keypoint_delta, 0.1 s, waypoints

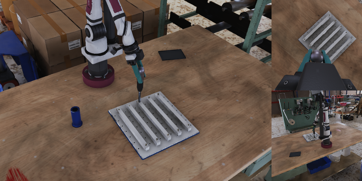R 49 790 1007, 33 94 -11, -33 1 -95, 34. Camera 968, 2 65 76, 100 -3 0

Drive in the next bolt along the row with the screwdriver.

R500504500489500468511500532
